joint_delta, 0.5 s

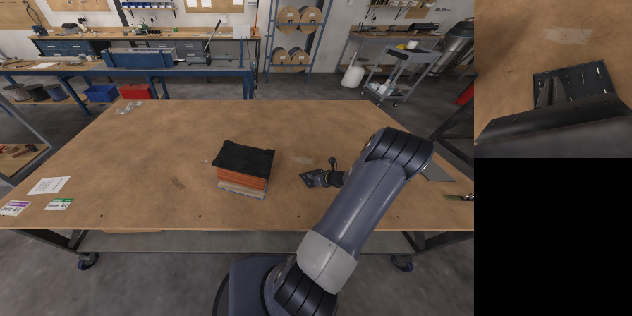R joints 41 55 88 75 41 56, 555 -248 19, 67 26 -70, 36 -93 0, 6. Torso joints 430. Base. Head 0 45. Camera 22 152 698, 70 0 -71, 0 -100 0

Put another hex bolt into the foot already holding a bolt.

R493466491463527490494
